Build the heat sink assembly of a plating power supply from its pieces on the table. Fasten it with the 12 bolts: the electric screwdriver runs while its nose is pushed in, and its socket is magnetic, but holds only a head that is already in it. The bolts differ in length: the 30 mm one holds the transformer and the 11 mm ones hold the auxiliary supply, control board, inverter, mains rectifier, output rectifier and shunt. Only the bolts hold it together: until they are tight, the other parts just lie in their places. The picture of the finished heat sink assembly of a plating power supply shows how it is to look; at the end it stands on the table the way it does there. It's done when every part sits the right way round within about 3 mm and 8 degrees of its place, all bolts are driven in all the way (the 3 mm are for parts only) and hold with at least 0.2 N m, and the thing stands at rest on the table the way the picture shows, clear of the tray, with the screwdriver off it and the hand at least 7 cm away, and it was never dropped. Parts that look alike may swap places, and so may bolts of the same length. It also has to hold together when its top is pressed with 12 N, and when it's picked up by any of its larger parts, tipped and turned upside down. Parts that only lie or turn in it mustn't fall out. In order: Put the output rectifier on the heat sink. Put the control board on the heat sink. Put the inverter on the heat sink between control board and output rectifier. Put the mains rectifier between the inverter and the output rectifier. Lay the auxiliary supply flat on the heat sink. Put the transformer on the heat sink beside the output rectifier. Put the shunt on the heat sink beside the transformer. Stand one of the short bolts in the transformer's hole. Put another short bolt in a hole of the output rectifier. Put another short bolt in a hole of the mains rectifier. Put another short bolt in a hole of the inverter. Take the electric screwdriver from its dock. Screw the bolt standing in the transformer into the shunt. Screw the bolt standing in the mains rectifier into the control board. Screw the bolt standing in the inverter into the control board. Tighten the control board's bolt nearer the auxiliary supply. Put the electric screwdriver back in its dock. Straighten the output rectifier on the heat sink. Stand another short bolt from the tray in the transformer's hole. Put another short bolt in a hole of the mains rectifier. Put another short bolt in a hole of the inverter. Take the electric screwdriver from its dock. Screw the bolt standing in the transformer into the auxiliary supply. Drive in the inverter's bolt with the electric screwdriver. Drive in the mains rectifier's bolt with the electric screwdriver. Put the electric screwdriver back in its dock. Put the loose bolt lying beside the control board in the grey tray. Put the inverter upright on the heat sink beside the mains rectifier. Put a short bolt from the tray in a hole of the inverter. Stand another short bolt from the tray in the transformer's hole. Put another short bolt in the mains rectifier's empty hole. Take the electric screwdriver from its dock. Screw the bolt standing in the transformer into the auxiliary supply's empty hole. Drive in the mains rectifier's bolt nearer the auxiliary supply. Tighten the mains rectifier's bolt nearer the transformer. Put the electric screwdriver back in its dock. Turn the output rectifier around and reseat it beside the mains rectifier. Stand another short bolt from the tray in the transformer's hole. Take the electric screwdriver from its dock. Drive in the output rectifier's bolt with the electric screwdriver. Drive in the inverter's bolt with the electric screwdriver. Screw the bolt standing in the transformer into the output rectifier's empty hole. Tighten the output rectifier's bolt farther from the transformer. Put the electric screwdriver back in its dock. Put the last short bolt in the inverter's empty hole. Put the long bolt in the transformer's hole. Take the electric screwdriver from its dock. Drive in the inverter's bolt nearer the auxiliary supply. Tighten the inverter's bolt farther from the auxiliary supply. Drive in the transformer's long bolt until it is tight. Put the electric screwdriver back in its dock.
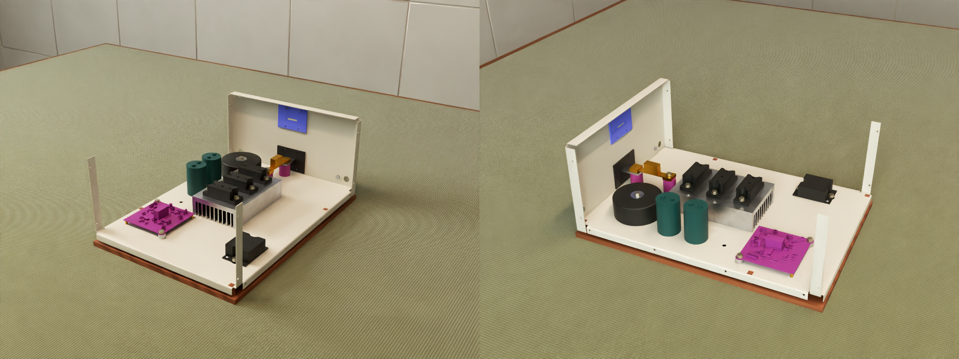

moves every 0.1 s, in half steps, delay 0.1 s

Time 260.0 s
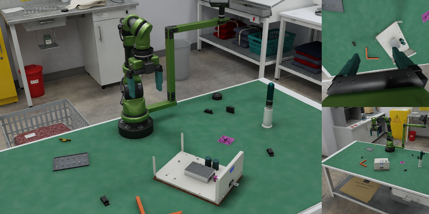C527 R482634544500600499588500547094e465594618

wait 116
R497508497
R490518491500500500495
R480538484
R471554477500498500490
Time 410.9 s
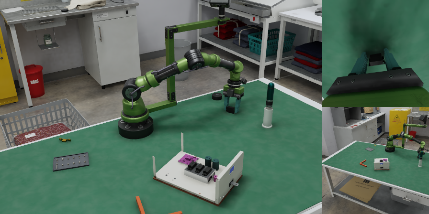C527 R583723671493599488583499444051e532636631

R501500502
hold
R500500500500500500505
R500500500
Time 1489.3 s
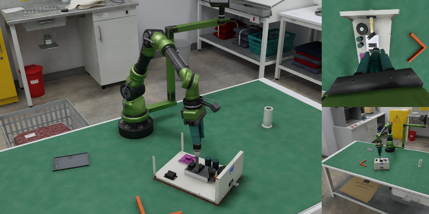C527 R529677532512599494456500410030e490603604

R499514502
hold
hold
hold
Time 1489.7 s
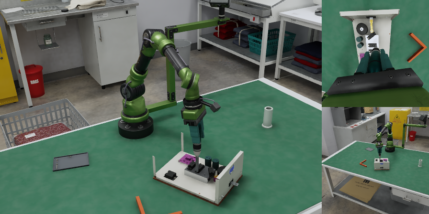C527 R529677532512599494456500410030e490603604

hold
hold
hold
hold
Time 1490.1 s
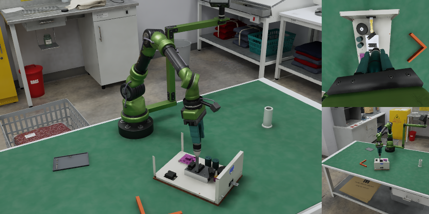C527 R529677532512599494456500410030e490603604

hold
hold
hold
hold
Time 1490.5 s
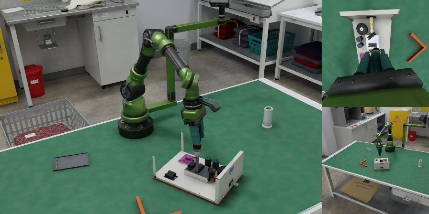C527 R529677532512599494456500410030e490603604

hold
hold
hold
hold
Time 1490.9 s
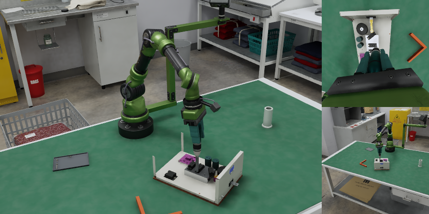C527 R529677532512599494456500410030e490603604

hold
hold
hold
hold
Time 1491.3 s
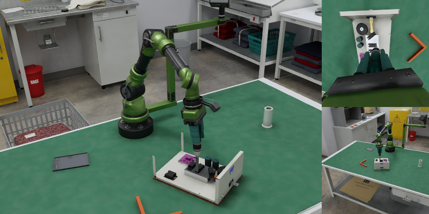C527 R529677532512599494456500410030e490603604

hold
hold
hold
hold
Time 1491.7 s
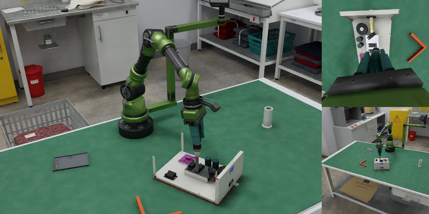C527 R529677532512599494456500410030e490603604

hold
hold
hold
hold
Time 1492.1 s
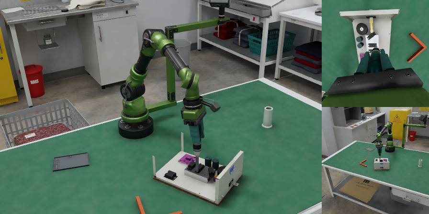C527 R529677532512599494456500410030e490603604

hold
hold
hold
hold
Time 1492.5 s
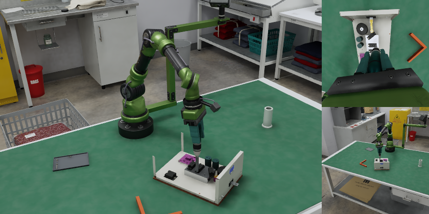C527 R529677532512599494456500410030e490603604

hold
hold
hold
hold
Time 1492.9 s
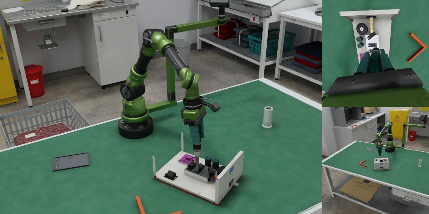C527 R529677532512599494456500410030e490603604

hold
hold
hold
hold
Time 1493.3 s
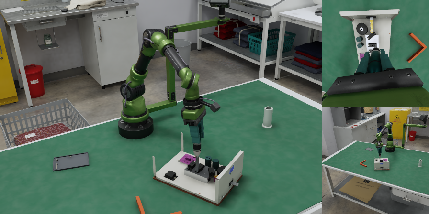C527 R529677532512599494456500410030e490603604

hold
hold
hold
hold
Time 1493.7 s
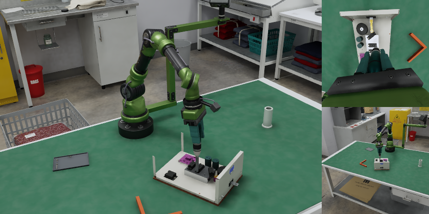C527 R529677532512599494456500410030e490603604

hold
hold
hold
hold
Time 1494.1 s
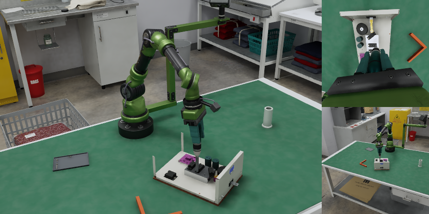C527 R529677532512599494456500410030e490603604

hold
hold
hold
hold
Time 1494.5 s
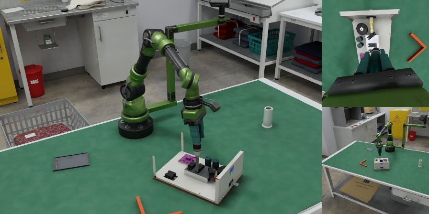C527 R529677532512599494456500410030e490603604

hold
hold
hold
hold
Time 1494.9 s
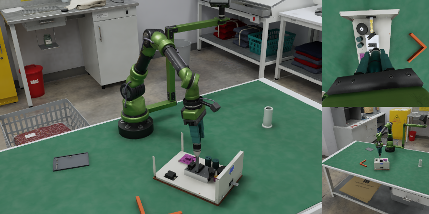C527 R529677532512599494456500410030e490603604

hold
hold
hold
hold
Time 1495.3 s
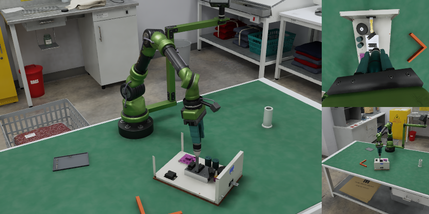C527 R529677532512599494456500410030e490603604

hold
R500512500
hold
R500508500
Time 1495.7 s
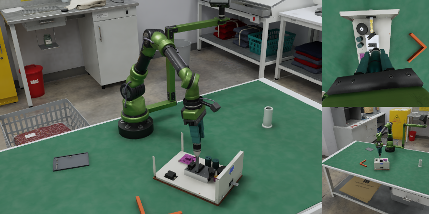C527 R529677532512599494456500410030e490603604

R500502500
R500496500
R499488502
R499482502
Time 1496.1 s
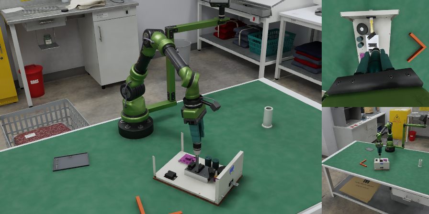C527 R529676532512599494456500410030e490603604

R501474504
R502476507
R507480517
R511482524
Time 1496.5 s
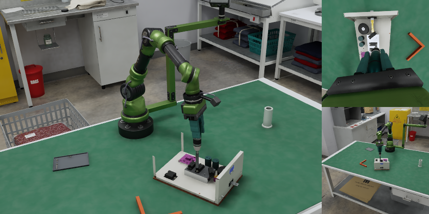C527 R529671533512599494456500410030e489602606

R515482534
R517482534
R513486525
R506492514
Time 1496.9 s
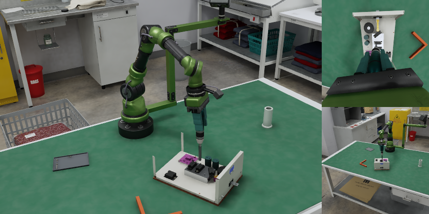C527 R532668540512599494456500410030e487600610

R502496507
hold
hold
hold
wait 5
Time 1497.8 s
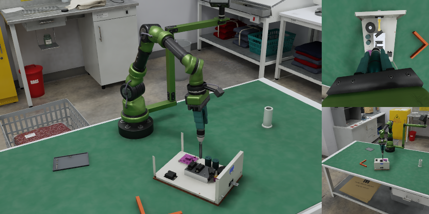C527 R533667541512599494456500410030e487600611

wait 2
R502500501
R504504499
R505510497
R505516497
R505518497
R507514496
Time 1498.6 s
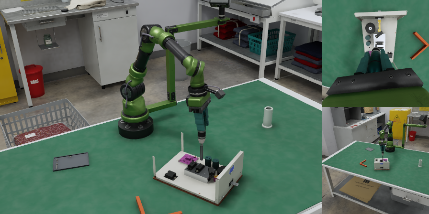C527 R534670540512599494456500410030e488600610

R505508497
R502504499
hold
hold
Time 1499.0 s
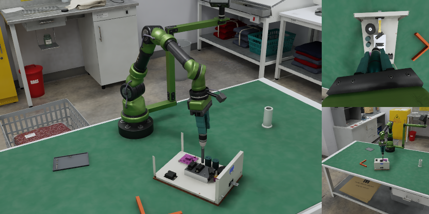C527 R535672540512599494456500410030e489601609

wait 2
R500500500
R500504500
R498506501
R498504501
R500502500
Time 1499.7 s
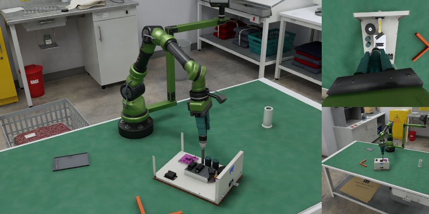C527 R535673540512599494456500410030e489601609

R500504500
R500504500
R500504500
hold
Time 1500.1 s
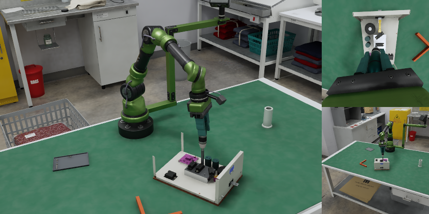C527 R534674540512599494456500410030e489601609

R500500500
R500500500
hold
hold
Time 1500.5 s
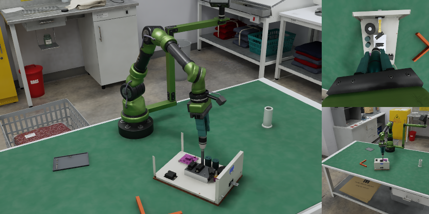C527 R534675540512599494456500410030e489601609

hold
hold
hold
R500502500
